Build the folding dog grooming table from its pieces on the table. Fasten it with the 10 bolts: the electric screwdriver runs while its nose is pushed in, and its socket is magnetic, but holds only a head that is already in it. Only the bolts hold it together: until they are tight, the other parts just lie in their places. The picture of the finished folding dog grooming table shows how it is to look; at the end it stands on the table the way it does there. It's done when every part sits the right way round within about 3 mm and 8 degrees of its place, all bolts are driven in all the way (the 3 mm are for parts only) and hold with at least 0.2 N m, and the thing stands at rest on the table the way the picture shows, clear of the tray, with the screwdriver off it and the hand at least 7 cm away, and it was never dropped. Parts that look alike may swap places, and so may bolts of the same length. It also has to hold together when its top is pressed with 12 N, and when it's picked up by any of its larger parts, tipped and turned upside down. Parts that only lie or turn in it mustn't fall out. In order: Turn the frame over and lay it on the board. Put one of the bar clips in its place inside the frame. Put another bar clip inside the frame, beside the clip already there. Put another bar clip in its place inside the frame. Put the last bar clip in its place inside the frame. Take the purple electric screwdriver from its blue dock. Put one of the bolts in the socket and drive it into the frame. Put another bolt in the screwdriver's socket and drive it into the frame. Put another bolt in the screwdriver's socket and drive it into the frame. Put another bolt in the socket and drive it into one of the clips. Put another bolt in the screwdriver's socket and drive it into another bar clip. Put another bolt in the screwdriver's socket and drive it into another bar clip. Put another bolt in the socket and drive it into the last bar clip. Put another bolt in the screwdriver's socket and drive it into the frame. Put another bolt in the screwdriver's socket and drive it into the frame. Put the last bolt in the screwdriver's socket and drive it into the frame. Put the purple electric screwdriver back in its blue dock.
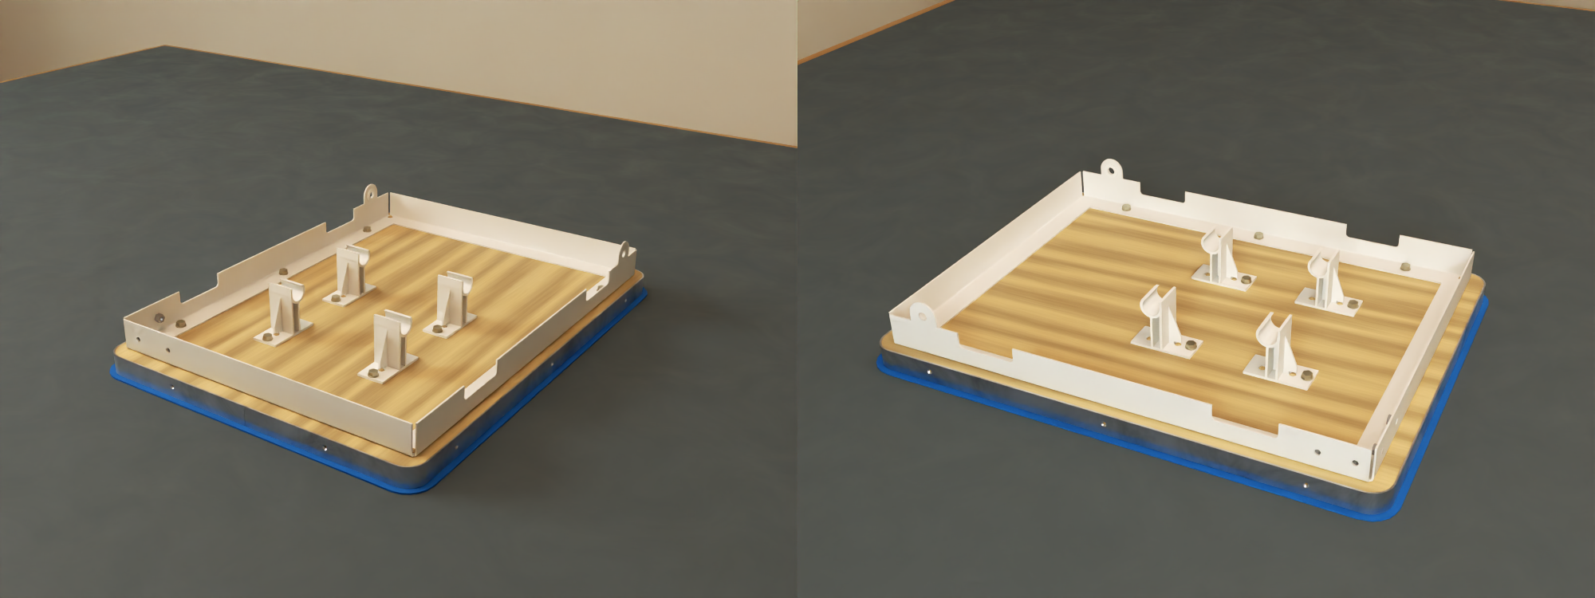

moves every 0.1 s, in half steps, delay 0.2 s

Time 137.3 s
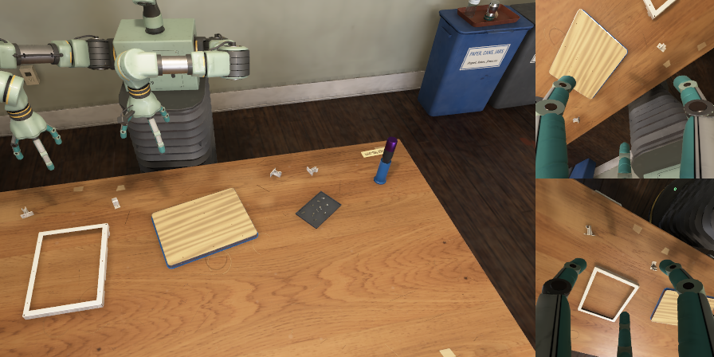C546 R328720482500600502599500517103t500436651i550529653m450529653e282666535 L413707492500600500400500494142t500582647i571459647m429459647e476659518

R524574455514414496500t500489496i509505494m491505494 L615558504
R522576451515410494500t500497495i516509496m484509496 L618560505
R522578451516410491500t500497496i517510498m483510498 L619560507
R520580452515410489500t500499498i501500499m499500499 L619558507
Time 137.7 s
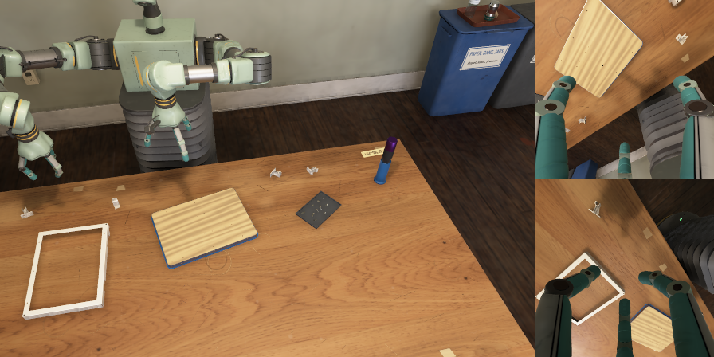C546 R331732475498600510581496559069t500447650i532518648m468518648e289669527 L430717492500600500400500494142t500582647i571459647m429459647e492665521

R520582452514410487500t500504500 L621558506
R522582451516410486500t500510500i492496500m508496500 L619558507
R524584450515412485500t500512500i491495500m509495500 L620558504
R523588453515416485500t500512500 L619558502
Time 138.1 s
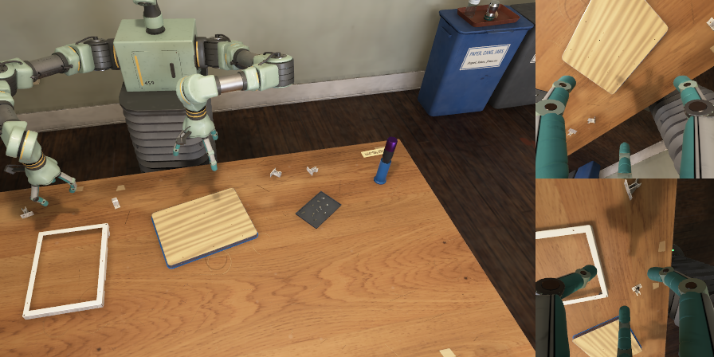C546 R335747466497598519539484591076t500450647i538522647m462522647e299675517 L451727493500600500400500494142t500582647i571459647m429459647e509672529

R518590461511430484500t500512500 L619558502
R513588475508448488500t500506500i495497500m505497500 L613556503
R507576486503470492500i499499500m501499500 L602550503
R503560497t500508498i489494497m511494497 L587542503
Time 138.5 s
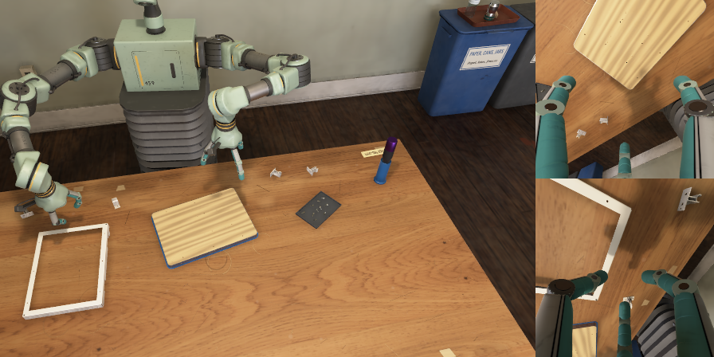C546 R339762458496596526491473596054t500466647i531518647m469518647e314686507 L472738494500600500400500494142t500582647i571459647m429459647e523679539

R501542502t500516494i480489492m520489492 L563528503
R499526503500500500500t500520492i476486488m524486488 L540516502
R499512503t500495502i507504503m493504503 L518506501
L507500501
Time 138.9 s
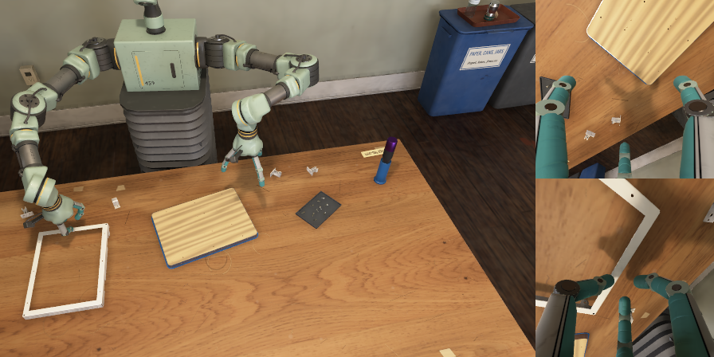C546 R340773457495596527482473594023t500478643i516509642m484509642e318694504 L486745494500600500400500494142t500582647i571459647m429459647e531684548

Rt500487505
hold
hold
hold
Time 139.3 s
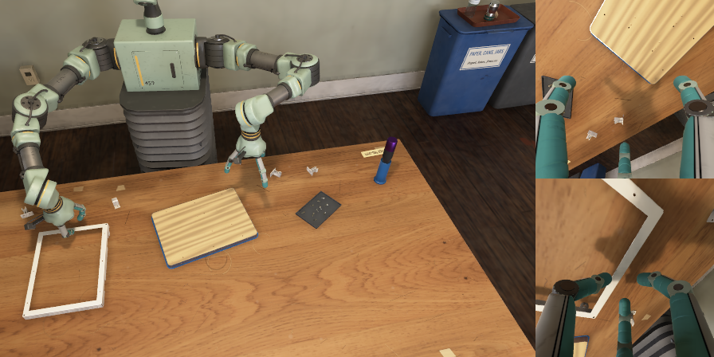C546 R340774457495596527482472594043t500470647i526515647m474515647e319696504 L488746494500600500400500494142t500582647i571459647m429459647e532685549

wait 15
R498500505
R498506505
R498514505
R500526504498500501500
R500530504
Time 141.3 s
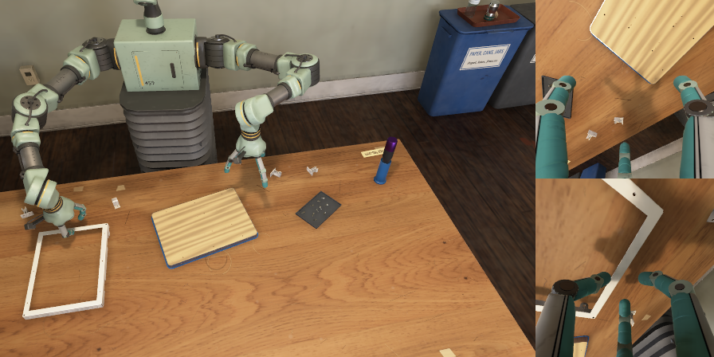C546 R340774457495596527482472594046t500469647i527515647m473515647e319696504 L488746494500600500400500494142t500582647i571459647m429459647e532685549

R501530506
R500524504
R500516504
R499508503t500505500i495497500m505497500
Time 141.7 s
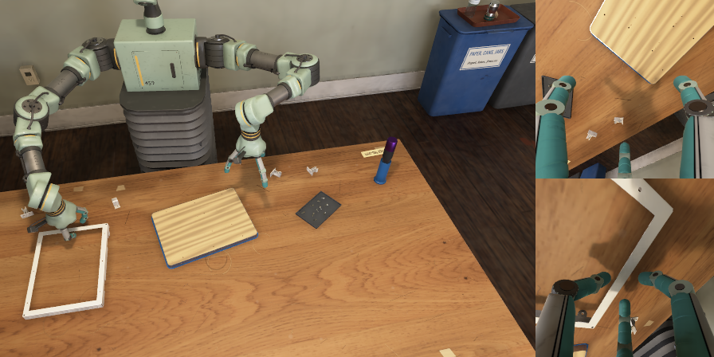C546 R340779457495596527482473595046t500469647i527515647m473515647e319699504 L488746494500600500400500494142t500582647i571459647m429459647e532685549

R499504503
R499504503t500511500i491495500m509495500
Rt500508497i491495496m509495496
R500502504t500518492i478487488m522487488
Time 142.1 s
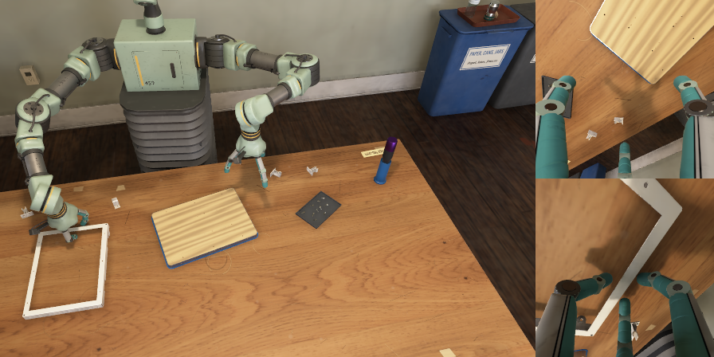C546 R340782457495596527482473595039t500473647i524514647m476514647e320701504 L488746494500600500400500494142t500582647i571459647m429459647e532685549

Rt500526486i468482478m531482478
Rt500518491i478487486m522487486
Rt500517490i480488484m520488484
hold
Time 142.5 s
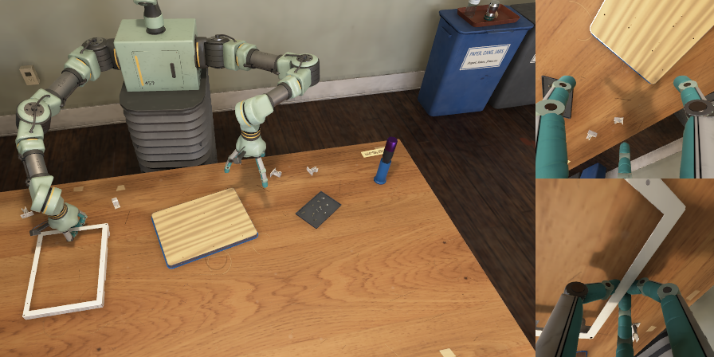C546 R340783457495596527482473595000t500489641i506504639m494504639e320701504 L488746494500600500400500494142t500582647i571459647m429459647e532685549

Rt500518489i478487482m522488482
Rt500518489
hold
Rt500519489m522487482
Ri478487482
hold
hold
hold
Rt500519488i478487481
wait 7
Lt500499500i499501500m501501500
R499494503 L499496503499496503500i499500500m501500500
R499490503 L500492500500490504500t500497500i498501500m502501500
R499482503 L502488499502480510500t500495502i493504503m507504503
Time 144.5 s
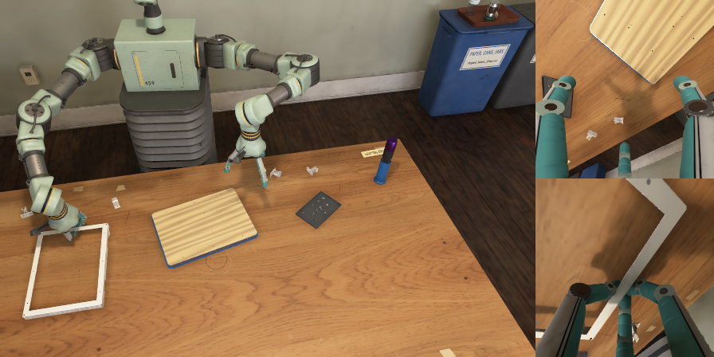C546 R340783457495596527482472594000t500491642i505503640m495503640e320701504 L488746494500600500400500494142t500582647i571459647m429459647e532685549

R498472501 L503482497502470514500t500487504i483510505m517510505
R498452501 L505478496505458522500t500477504i470518505m530518505
R500432500497502499500 L506474493507450525500t500474503i466520502m534520502
R521420502494512501500 L506470493512444527500t500476500i469518497m531518497
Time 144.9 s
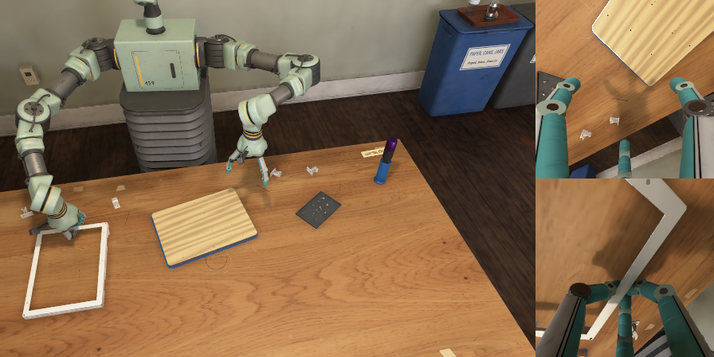C546 R340781457495596527482472594000t500491642i505504640m495504640e320700504 L488745493495600501401495484131t500575649i563463649m437463649e532685550

R544426505491526500500 L505468491514442527500t500482497i478513494m522513494
R577450506488544499500 L507468490517442528500t500508495i516490495m484490495
R599476507488558499500 L507470490518442527500t500504496i516490497m484490497
R617496508491564500500 L506472489521442528500t500512498i522487499m478487499
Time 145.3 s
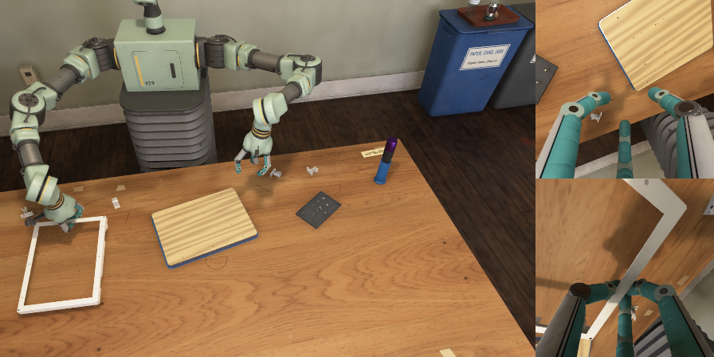C546 R343770457496596526488474596000t500490642i505504640m495504640e318692505 L489740492479598502413483453051t500544650i525486649m475486649e534687553

R622502510493568499500 L506474489525444528500t500498499i505497499m495497499
R622502510496568500500 L506472489527446527500t500506500i508496500m492496500
R620498510497570499500 L507472490529446527500t500503500i504498500m496498500
R619488511498568496500 L505470491531448526500t500506500i506497500m495497500
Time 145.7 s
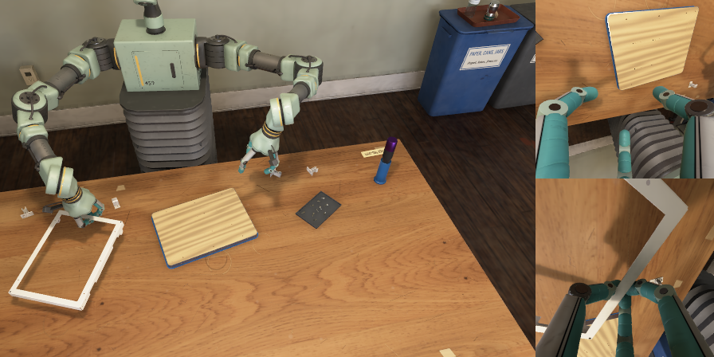C546 R362768458505598522523478595000t500490642i505504640m495503640e322692504 L489735489462592504438478424088t500553647i545474647m455474647e535689554

R614474511503568492500 L505468491534448527500t500500499i500500499m500500499
R606450508509562485500 L503468492537452525500t500499500i499501500m501501500
R596428506515558478500 L500470491539452524500t500496500i498501500m502501500
R586410506518552472500 L500472491542454525500i496502500m504502500
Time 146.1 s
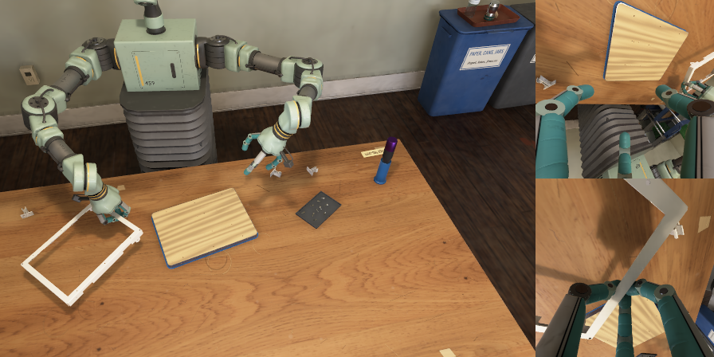C546 R383767460515597518558477578000t500490642i505504640m495503640e329695502 L491731487446584505469486406097t500557647i549472647m451472647e535691554

R577402506520548467500 L500472491542456525500t500488500i485508499m515508499
R573398507521544463500 L503472492544458526500t500479497i473515495m527515495
R572398510520544461500 L503472492546460526500t500472494i467519490m533519490
R573396512517544460500 L503472492548462525500t500502500i505498501m495498501
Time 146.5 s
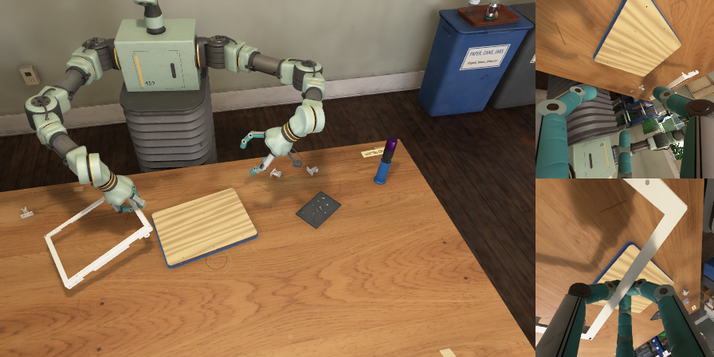C546 R400753461535591521575459552000t500490642i505503640m495503640e331694501 L491726485432573507497508400083t500551647i543475646m457475646e534692552

R573396512516544456500 L501472493550464524500t500508503i513493504m487493504
R573398512512544453500 L503472492552466523500
R572402510510544452500 L503472492554468524500t500498501i502499501m498499501
R575406511507544451500 L502472490556470523500t500495499i492505499m508505499
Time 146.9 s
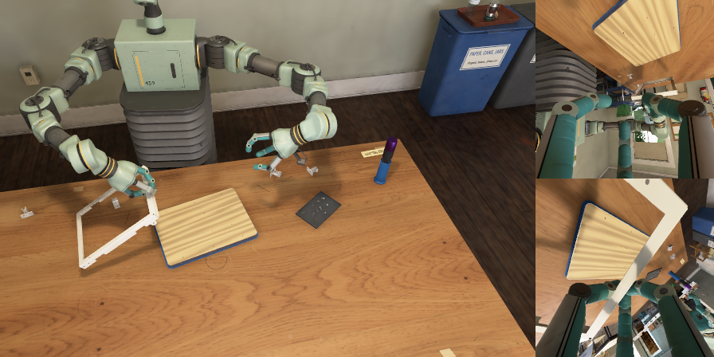C546 R414736462562577518572436526000t500490642i505503640m495503640e328695502 L492721483419559508517536408056t500539646i530483645m470483645e532693549

R578410507505542447500 L502472490556472523500t500487497i482511495m518511495
R586416508504536444500e504546500 L502472490556476523500t500479493i472516488m528516488
R593422507502528440500t500520487i477486480m523487481 L500472491558478523500t500475491i471517485m529517485
R602432508498516435500 L497474493559480524500t500483494i481510491m518510491
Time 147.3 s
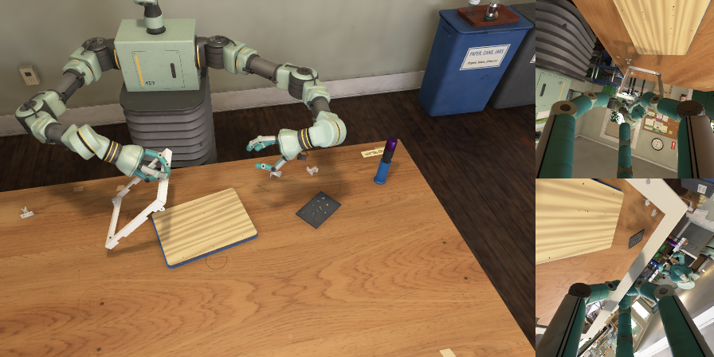C546 R428719463584554502554416504000t500490642i505503640m495503640e323701503 L493716481410543509525567430047t500534645i526485645m474485645e530695545

R606442508497508434500 L495472493561482524500t500510506i516491510m484490510
R609458509494502431500 L491476495561486524500t500515509m483487511
R609474509493500433500 L484478494560490522500t500510506i514491508m486490508e476512471
R603498505493500435500 L468488497553492521500t500501501
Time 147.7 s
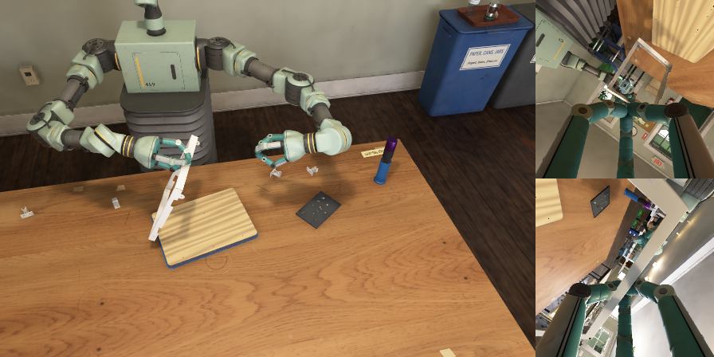C546 R446706463598519491519402499000t500491642i505503641m495503640e329713503 L493711479404526510520590461005t500515641i508497638m492497638e527697541

R591516504495502443500 L451500502542494516500i501499501
R563532505496502460500 L444510507526496510500
R532534508497502479500e577558547 L445514509513498505500
R507526506 L458512508t500501500
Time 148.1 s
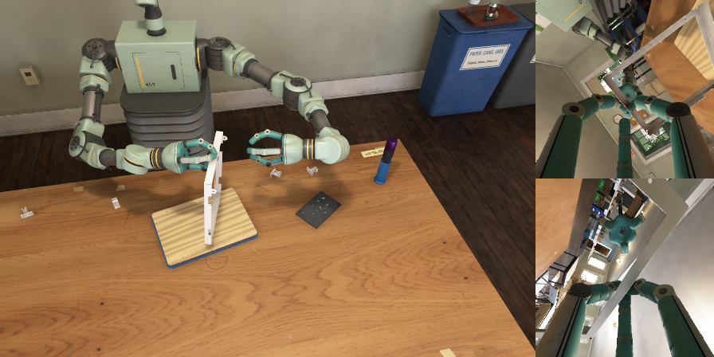C546 R465704464598481492481402502000t500491642i505503641m495503640e353738509 L489709477401510510509599493033t500524646i522488646m478487646e526700540

R497516503 L467508506
R496508502 L483504505
Rm523487480
hold
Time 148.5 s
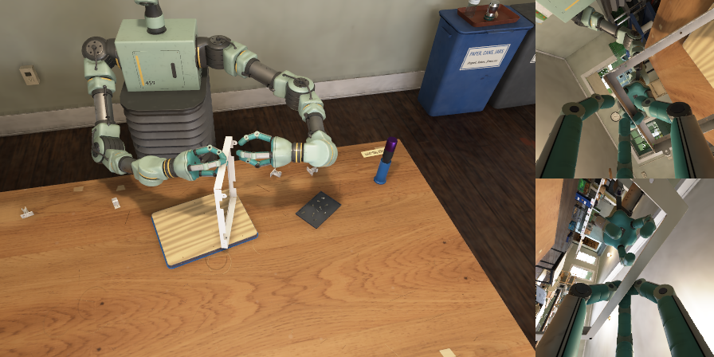C546 R469709465595472491472404503000t500491642i505503641m495503640e362746515 L482711478401507510507600499034t500525646i522488647m478487646e528702542

hold
hold
hold
hold
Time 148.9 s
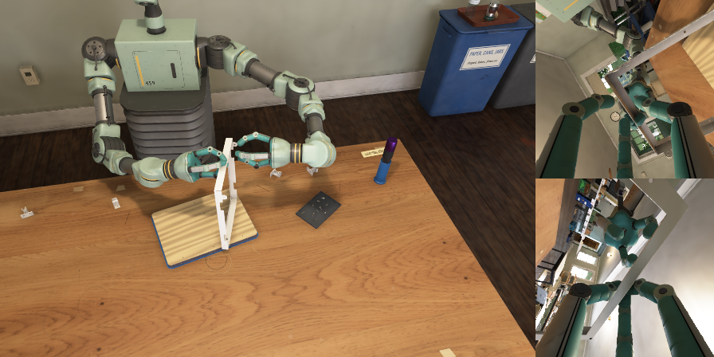C546 R469710464596472491472404503000t500491642i505503641m495503640e362746515 L481712478401507510507600499034t500525646i522488647m478487646e528702543

hold
hold
hold
hold
hold
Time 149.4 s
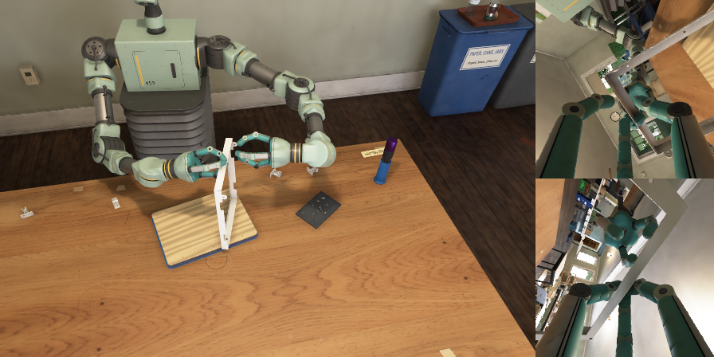C546 R469710464596472491472404503000t500491642i505503641m495503640e362746515 L481712478401507510507600499034t500525646i522488647m478487646e528702543

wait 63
R497498503 L495498504
R498500505 L493498505
R498504505 L489498505
R498506505 L485498505
R498510505 L481498506501500502500
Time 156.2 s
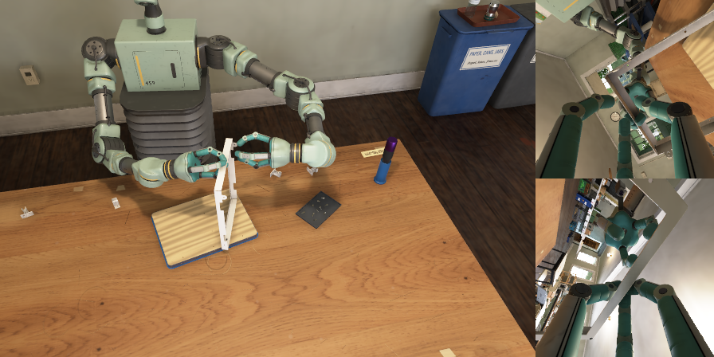C546 R469710465596472491472404503000t500491642i505503641m495503640e362746515 L481712478401507510507600499034t500525646i522488647m478487646e528702543

R497510503 L478500505
R497508503 L476500506
R497506503 L474500505
Ri476486479 L474498505
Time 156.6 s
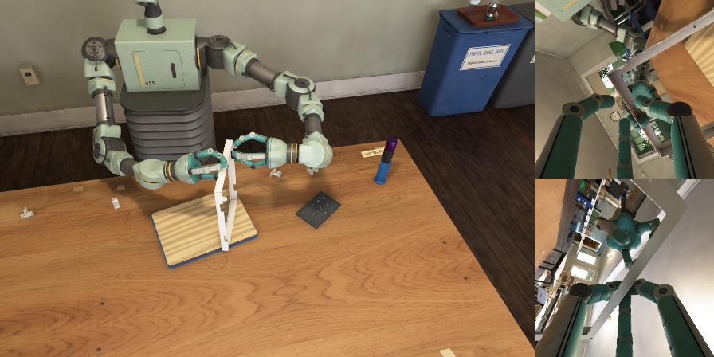C546 R469712465596472491472404503000t500491642i505503641m495503641e362748516 L478713478401506510506600500034t500525646i522488647m478487646e528703543

Rt500519487 L474498505
R498504501m524485480 L476498504
L476500506i499500500
Rm524485479 L476500506t500495498i493504497m506504498
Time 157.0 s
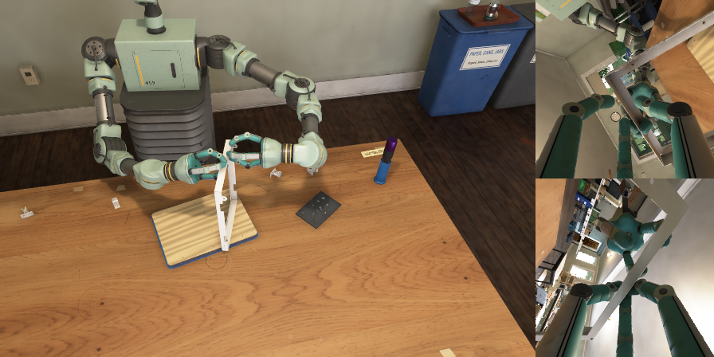C546 R469713465595471491472404503000t500492642i505504641m495504641e363748517 L474713479401506510506600499034t500525646i522488647m478487646e529704544

L478500505t500489496i485508493m514508494
L484498503t500481491i476514486m524514486
L488498503t500475486i471517478m529517478
Lt500482489i478514482m522514482
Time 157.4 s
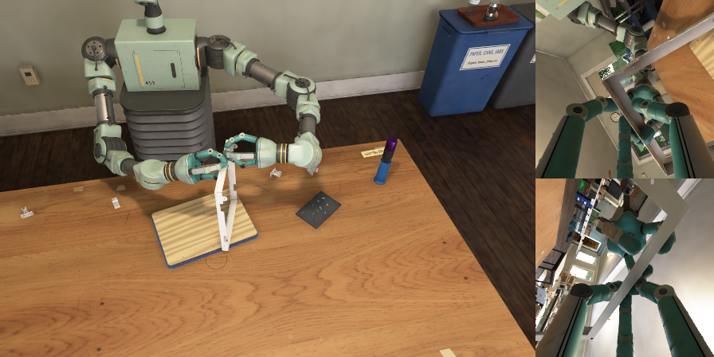C546 R469713465595471491472404503000t500492642i505504641m495504641e363748517 L471713479401506510506600499015t500517643i512492643m487492643e529704544

Lt500486493i479513484m520513485
hold
Lt500485492i479514483m521513484
Lt500483490i477515481m523514482
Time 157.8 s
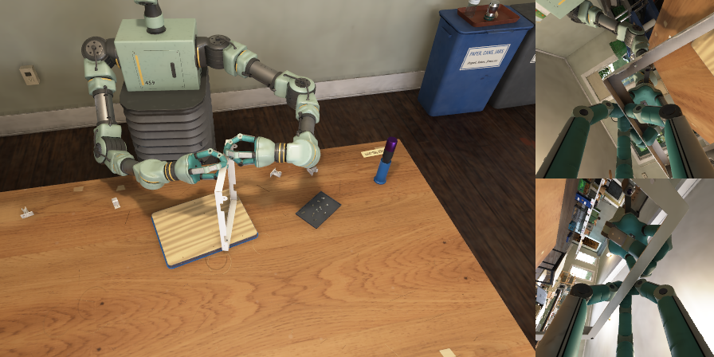C546 R469713465595471491472404503000t500492642i505504641m495504641e363748517 L470712479401505510505600499000t500508640i505496640m495495639e529704544

Lt500482489m523515481
Lt500481488i475516479m524515480
L496502502t500480487m524516479
Lm525516479
Li475517477
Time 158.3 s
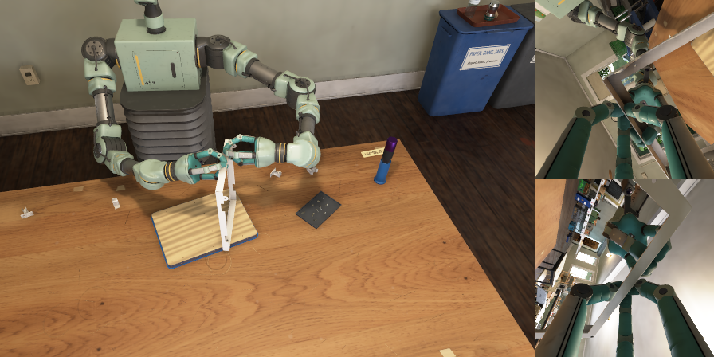C546 R469713465595471492472404503000t500492642i505504641m495504641e363748517 L470713479401505510505600499000t500507642i505495642m495495641e529704544

Lt500480486m525517478
Li474517476m525517477
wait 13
Rt500518488i476485479m523485480
Rt500511493i484490488m515490488
Rt500498501i500499500m499499500
Rt500489505i511505505m489505505
Rt500488505i511505505m488505505
Rt500490504i510504504m490504504 L497500503
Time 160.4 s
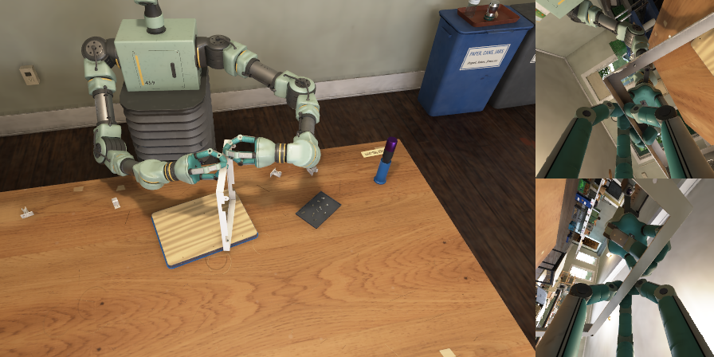C546 R469713465595471492472404503001t500491643i506505642m494505642e363748517 L470713479401505510505600499000t500506642i505495642m495495642e529704544

Rt500497501i506502502m493503502
Ri502501501m498501501
Rt500497499i504502500m496502500
Rt500492500i507504500m494504500
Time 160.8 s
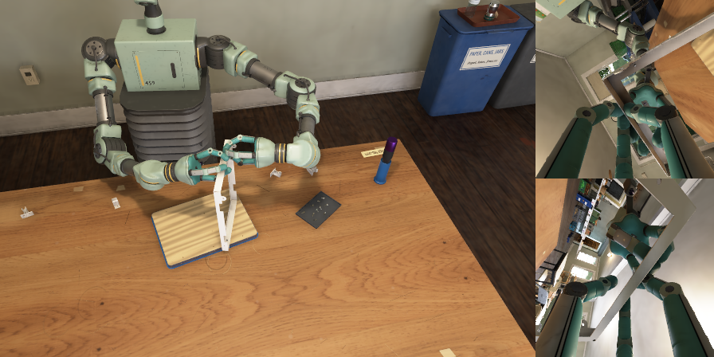C546 R469713465596472491472404503024t500480647i517510647m482510647e363748517 L470713479401505510505600500000t500506642i505495642m495495642e529704544

Rt500493500
Ri506504500
Ri505503500 L496500502
Ri505503501 Lt500480485
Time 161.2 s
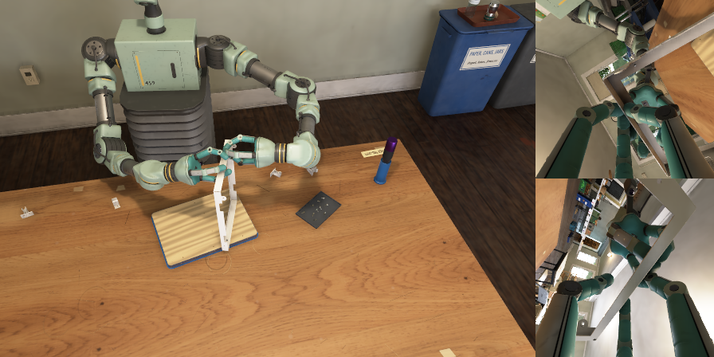C546 R469714465596472491472404503036t500473647i521512646m477513647e363748517 L470713479401505510505600500000t500506642i505495642m495495642e529704544

Rt500496500i509504501m497502500 Lm525517478
Ri510505501 Lt500479485
Ri510505501
Ri510505502
R498496505i511505503
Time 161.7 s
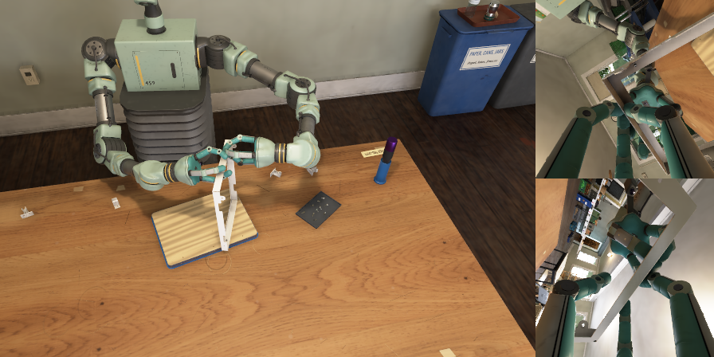C546 R469714465596472491472404503043t500469647i523514645m474515647e363748517 L470713479401505510505600499000t500506642i505495642m496495642e529704544

R492496508
R482498508i511505503 Lt500479484m524516478
R467502510i511505503
R449506509i511505502
R428512510501500502500
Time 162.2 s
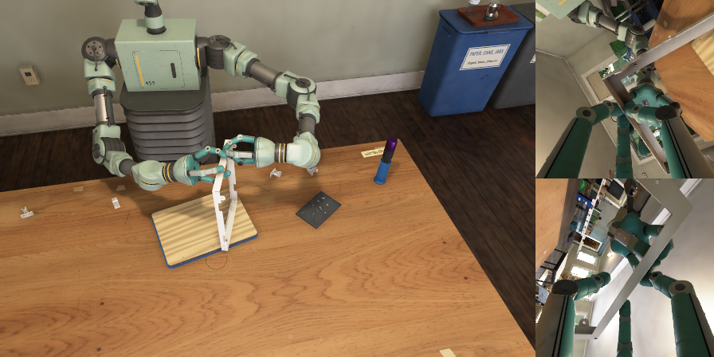C546 R467714465596472491472404503047t500469647i527516646m473516647e362749517 L470713479401505510505600499000t500506642i505495642m496495642e529704545

R410518509501500506500i496498499 Lm525517476
R396520513503500516500i493496499
R389522516503500527500i493496499 L496500502
R382518519503500538500e349446485 L491502504500500496500
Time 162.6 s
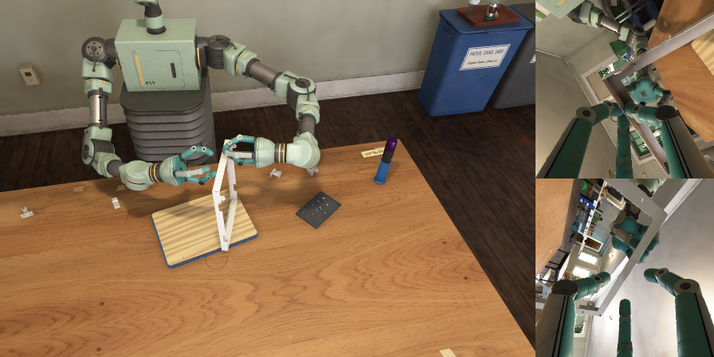C546 R455717466596474491474403502051t500469647i533518648m473516647e351752518 L470713479401505510505600500000t500506642i505495642m495495642e529704544

R378520521503500547500 L478502505500500491500
R376520522505500552500i499500500 L460504509499500483500
R377522519506500554500i499500500 L440506509498500475500
R376522522506498554500 L422512510495500465500
